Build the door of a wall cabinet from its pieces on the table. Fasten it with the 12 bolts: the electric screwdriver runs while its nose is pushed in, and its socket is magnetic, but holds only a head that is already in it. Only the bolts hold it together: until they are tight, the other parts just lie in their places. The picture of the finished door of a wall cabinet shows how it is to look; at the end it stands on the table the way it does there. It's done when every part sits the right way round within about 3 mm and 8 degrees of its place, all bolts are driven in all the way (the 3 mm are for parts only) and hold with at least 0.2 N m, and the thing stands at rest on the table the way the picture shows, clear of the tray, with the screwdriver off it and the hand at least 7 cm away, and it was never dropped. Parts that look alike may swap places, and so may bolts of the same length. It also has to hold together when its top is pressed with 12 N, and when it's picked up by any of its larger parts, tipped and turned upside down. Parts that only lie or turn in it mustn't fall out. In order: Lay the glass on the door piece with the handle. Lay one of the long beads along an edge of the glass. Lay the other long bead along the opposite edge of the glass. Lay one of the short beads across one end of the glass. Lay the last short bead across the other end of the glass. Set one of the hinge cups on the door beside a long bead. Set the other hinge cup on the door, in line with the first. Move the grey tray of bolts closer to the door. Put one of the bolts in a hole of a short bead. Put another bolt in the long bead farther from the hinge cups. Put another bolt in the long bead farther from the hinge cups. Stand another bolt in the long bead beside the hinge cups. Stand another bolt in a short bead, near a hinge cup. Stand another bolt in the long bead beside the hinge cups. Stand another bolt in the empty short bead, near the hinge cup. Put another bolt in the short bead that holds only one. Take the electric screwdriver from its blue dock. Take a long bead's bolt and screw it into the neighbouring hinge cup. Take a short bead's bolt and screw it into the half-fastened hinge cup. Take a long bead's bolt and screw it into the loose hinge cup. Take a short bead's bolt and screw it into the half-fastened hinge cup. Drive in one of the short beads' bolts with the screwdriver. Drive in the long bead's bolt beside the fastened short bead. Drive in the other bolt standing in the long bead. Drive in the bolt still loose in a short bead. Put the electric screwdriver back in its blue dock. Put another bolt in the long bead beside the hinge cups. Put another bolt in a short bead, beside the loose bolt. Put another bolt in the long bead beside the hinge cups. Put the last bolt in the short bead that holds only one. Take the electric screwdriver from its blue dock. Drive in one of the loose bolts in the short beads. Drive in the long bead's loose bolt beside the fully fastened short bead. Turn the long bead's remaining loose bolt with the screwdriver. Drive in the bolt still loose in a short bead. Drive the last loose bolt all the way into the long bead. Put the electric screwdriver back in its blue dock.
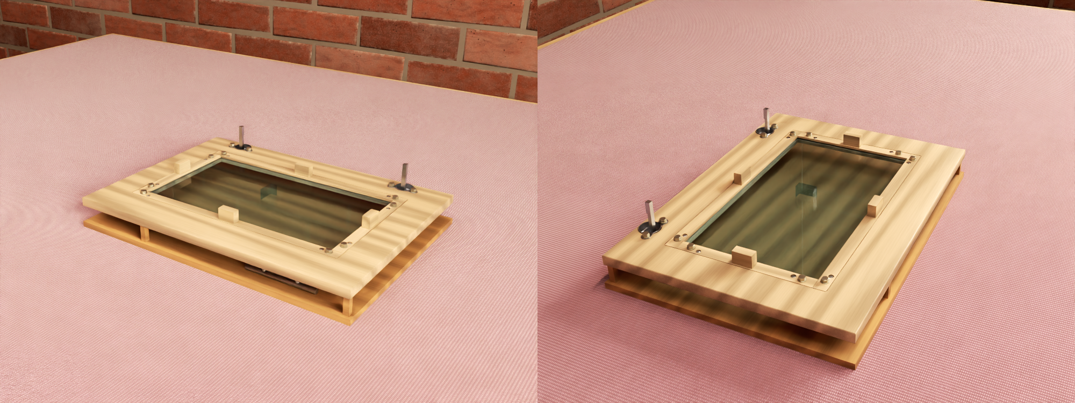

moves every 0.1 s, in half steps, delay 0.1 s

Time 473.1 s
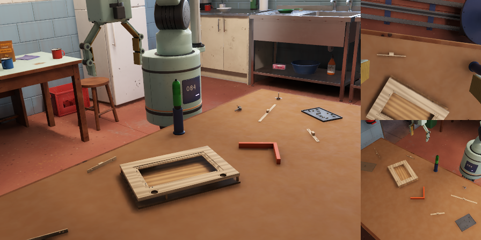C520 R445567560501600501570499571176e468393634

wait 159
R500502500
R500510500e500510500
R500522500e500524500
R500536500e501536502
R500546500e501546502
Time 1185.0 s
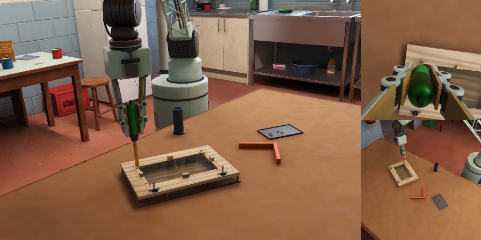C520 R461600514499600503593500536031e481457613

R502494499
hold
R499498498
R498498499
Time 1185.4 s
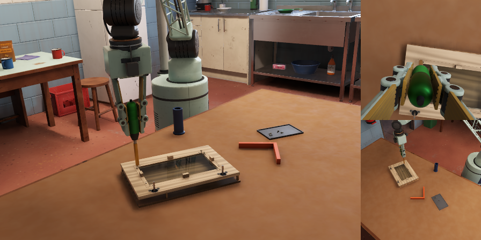C520 R461600514499600504593499536031e481457612

R498496501
hold
hold
hold
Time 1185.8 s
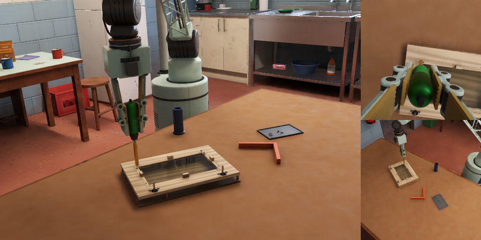C520 R461599514499600504593499536031e481457613

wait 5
R502500499
R502504499
R500504500
hold
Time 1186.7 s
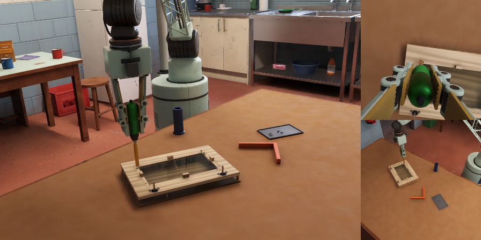C520 R461600513499600504593499536031e481457612

R501500502
R502496501
R502494499
R499494498
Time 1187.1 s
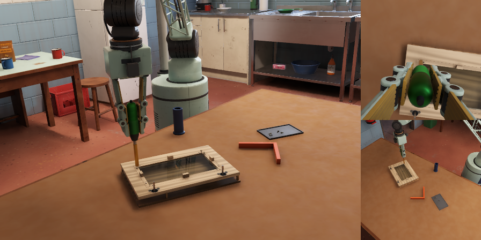C520 R461600513499600503593500536031e481457613

hold
R496498501499500498500
hold
R500496500
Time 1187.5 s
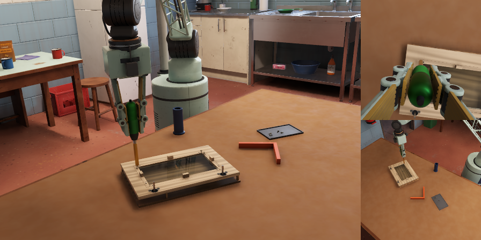C520 R460600513500600503593499536031e480457612

hold
hold
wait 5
R499502502
R499506502
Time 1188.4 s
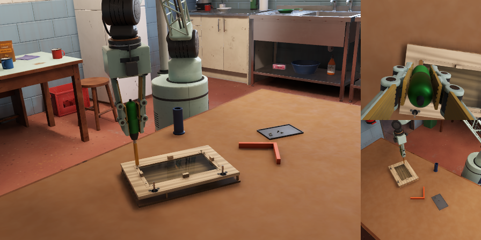C520 R461599513500600503593499536031e480457613

hold
R501498502
hold
R504494499
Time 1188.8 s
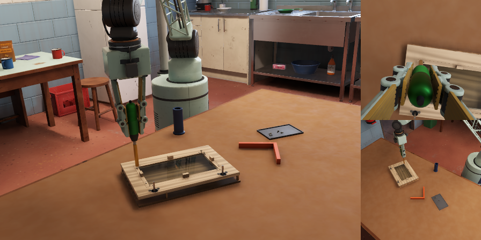C520 R460600514500600503593499536031e480457613

R503494497
R501494496
hold
R496498501
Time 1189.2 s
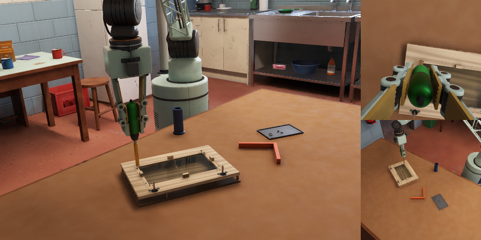C520 R461600513500600504593499536031e480457612

hold
R501496502
hold
hold
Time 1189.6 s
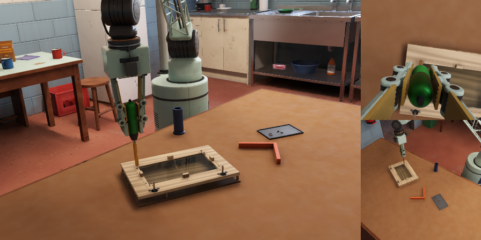C520 R461599513500600503593499536031e480457613

R500498500
hold
hold
hold
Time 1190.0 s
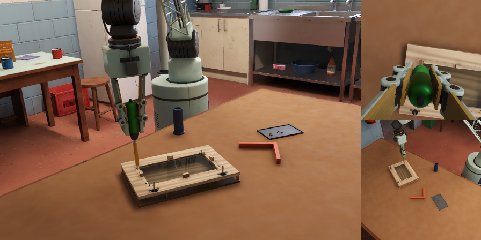C520 R461599513500600503593499536031e480457613

hold
hold
hold
hold
